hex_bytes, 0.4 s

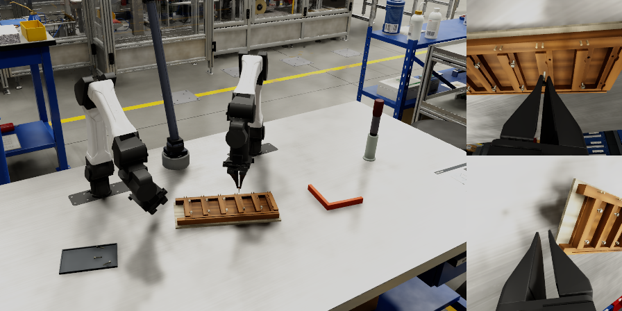R -220 813 1189, 37 88 30, 69 -47 55, 11. L 39 797 1281, -2 96 -28, 99 -2 -14, 6. Camera 873, 1 48 88, 100 -2 0

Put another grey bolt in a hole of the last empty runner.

6AA42C6F2A838411FBD8D82C8808B481B8427DEF69
